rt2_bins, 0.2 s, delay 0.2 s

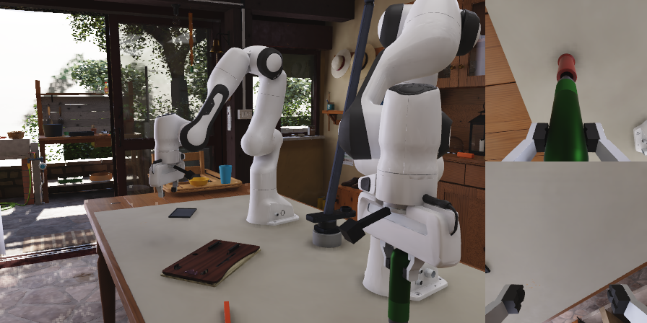R 470 -343 170, 0 0 -100, 71 71 0, 80. L 368 680 228, 2 -1 -100, -14 -99 0, 33. Camera 863 1145 487, -42 -90 -14, -90 43 -1

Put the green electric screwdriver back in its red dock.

0 128 128 128 128 128 128 1 128 128 124 128 128 128 255
